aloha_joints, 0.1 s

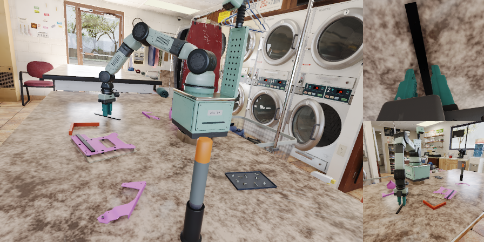R joints 53 67 14 81 -22 35 17, 398 -421 23, 0 1 -100, -73 -68 0, 26. Camera 500 835 371, -42 -86 -28, -91 41 10
[0.926, 1.163, 0.236, 1.410, -0.378, 0.616, 0.303, 0.27]

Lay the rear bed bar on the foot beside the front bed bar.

[0.923, 1.177, 0.232, 1.403, -0.379, 0.606, 0.303, 0.27]
